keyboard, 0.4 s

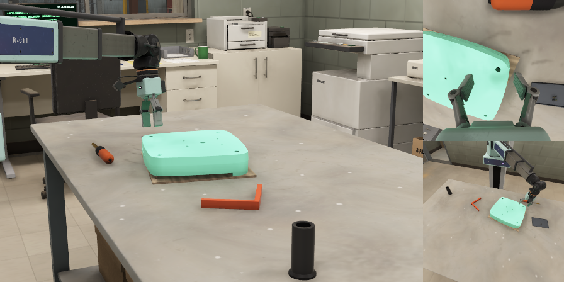R -179 372 1771, 8 98 -19, -46 20 86, 79. Base. Camera 473, 0 23 97, 100 1 0

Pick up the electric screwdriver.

> a42 f14 w2 i1 q23 j3 x10
